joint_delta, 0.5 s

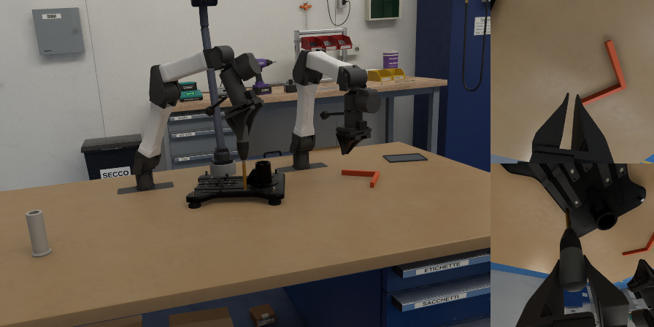R joints 47 26 51 79 90 0, 346 7 973, 27 29 -92, -73 68 0, 37. L joints -12 9 96 75 90 0, 324 358 877, 0 0 -100, -21 98 0, 12. Camera 1686 -300 1251, -94 22 -26, 24 97 -6

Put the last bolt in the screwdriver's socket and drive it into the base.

R499466564458499500490
